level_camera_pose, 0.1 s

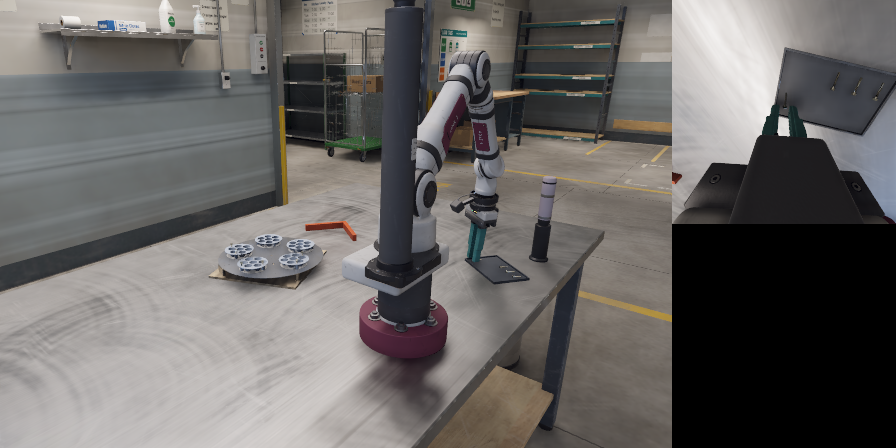R 359 489 1151, -4 99 10, 33 11 -94, 13. Camera 510, 0 33 94, 100 1 0
R590622538496599510533511406013

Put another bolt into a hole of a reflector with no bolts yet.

R590623538
